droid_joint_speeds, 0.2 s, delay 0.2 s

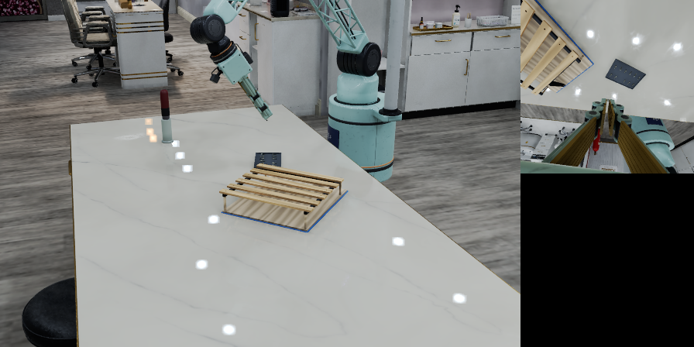R joints -31 39 90 15 82 24, 562 421 211, -55 -4 -84, 2 -100 3, 5. Torso joints 7. Base. Camera 1115 2313 786, -25 -89 -38, -96 28 -1

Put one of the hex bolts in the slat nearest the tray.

[-0.25, -0.05, 0.04, -0.30, -0.54, 0.16, 1.00, 0.000, 0.000, 0.000, 0.00]
